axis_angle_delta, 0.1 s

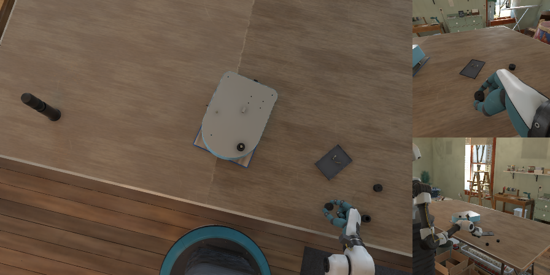R 454 -275 43, 32 55 -77, 86 -50 0, 12, tips 15 28 124, 15 64 126, 7 44 65, -10 42 57, -22 41 52. Base. Camera 357 137 1259, 19 4 -98, 24 -97 0

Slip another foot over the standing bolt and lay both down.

position: 1.6 -3.5 3.3; rotation: 0.04 -0.01 -1.00 2.3; gripper: 0.0; thumb: 0.1 0.8 -0.2; index: 0.1 -0.8 -0.2; middle: 0.0 0.0 0.1; ring: 0.0 0.0 0.0; little: 0.0 0.0 0.0
base: 0.0 0.0 0.0
